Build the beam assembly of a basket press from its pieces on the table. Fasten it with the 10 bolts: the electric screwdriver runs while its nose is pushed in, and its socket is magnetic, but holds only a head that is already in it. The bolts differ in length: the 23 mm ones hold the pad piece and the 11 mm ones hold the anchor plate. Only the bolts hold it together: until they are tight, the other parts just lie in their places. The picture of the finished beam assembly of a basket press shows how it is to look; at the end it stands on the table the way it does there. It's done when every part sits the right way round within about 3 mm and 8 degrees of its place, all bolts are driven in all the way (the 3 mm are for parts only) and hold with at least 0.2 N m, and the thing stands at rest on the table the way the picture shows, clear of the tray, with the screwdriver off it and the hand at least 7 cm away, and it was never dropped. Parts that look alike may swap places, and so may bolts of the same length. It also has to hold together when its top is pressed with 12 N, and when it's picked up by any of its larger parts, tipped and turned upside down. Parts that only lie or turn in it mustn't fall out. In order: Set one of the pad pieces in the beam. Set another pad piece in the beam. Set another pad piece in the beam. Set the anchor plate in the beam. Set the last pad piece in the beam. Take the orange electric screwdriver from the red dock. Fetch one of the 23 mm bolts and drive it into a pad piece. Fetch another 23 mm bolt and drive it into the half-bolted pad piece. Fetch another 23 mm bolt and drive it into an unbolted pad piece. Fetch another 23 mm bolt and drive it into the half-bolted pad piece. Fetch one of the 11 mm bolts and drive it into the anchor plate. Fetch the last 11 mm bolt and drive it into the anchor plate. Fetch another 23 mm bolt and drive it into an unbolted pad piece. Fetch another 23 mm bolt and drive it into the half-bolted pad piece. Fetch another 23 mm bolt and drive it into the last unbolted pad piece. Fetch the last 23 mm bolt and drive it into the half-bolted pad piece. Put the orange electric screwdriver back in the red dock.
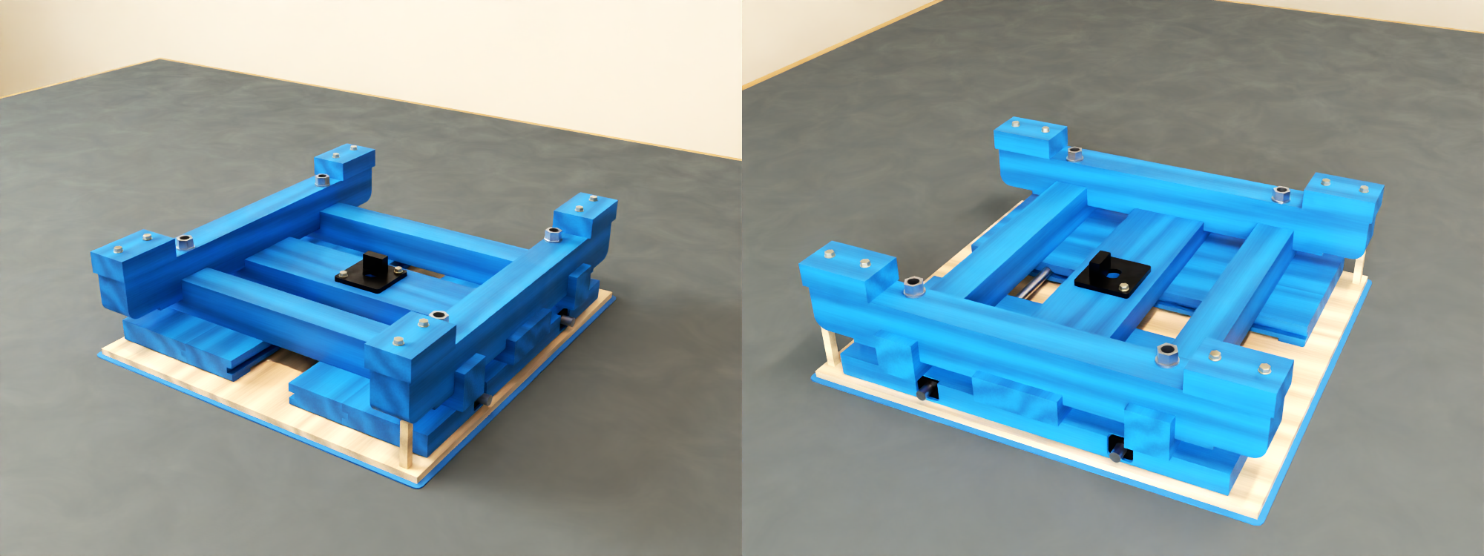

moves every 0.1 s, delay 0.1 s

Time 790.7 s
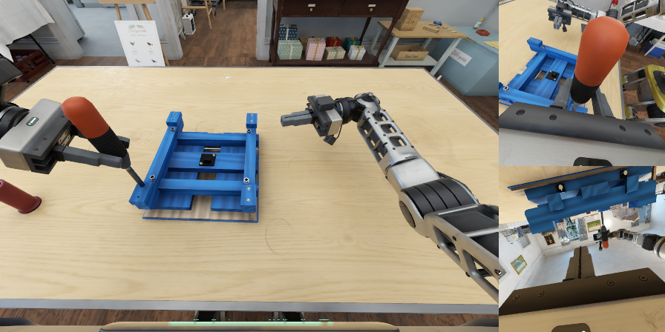C552 R522580349402506484516500401002e580575286 L446564308588548507508500400036e371529237 E500552

L500504500
hold
hold
L501505500
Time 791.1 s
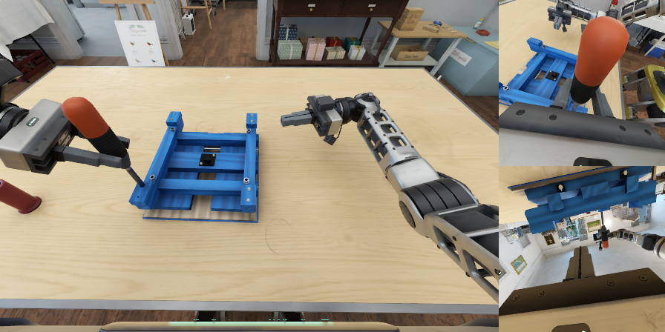C552 R522580349402506484516500401002e580575286 L445565308588547507508500400036e371529237 E500552

hold
hold
hold
hold
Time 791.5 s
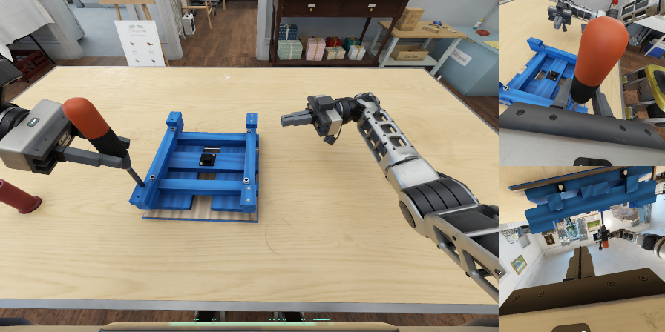C552 R522580349402506484516500401002e580575286 L446565308588548507508500400036e371529237 E500552

hold
hold
hold
hold
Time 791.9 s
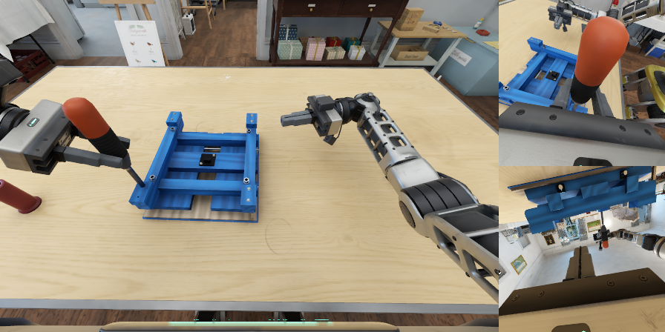C552 R522580349402506484516500401002e580575286 L446565308588548507508500400036e371529237 E500552

hold
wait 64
L501503500
L501501500
L501497500
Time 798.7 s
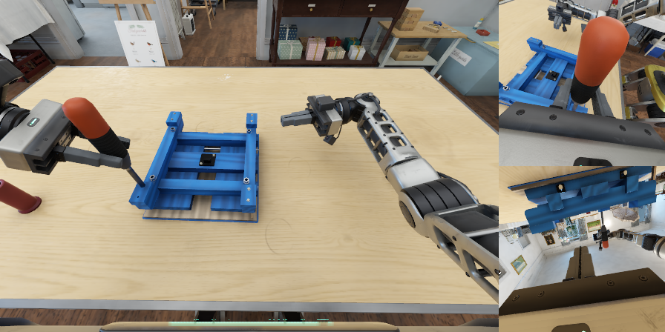C552 R522580349402506484516500401002e580575286 L446565308588548507508500400036e371529237 E500552

L502492501
L506488503500499500500
L512480506500498500500
L518479509500497499500
